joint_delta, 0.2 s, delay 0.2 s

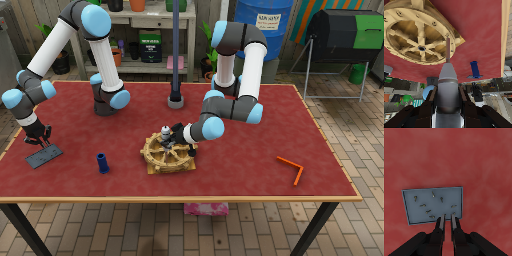R joints -47 6 124 123 88 -92, 441 -624 81, -8 11 -99, -70 70 13, 10. L joints 15 28 83 87 44 -122, 553 -25 209, -45 -62 -64, 81 -59 1, 37. Camera 1388 25 1001, -76 5 -65, 3 100 4

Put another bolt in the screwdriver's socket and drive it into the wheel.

R497514570662518438500 L500500499498500499490
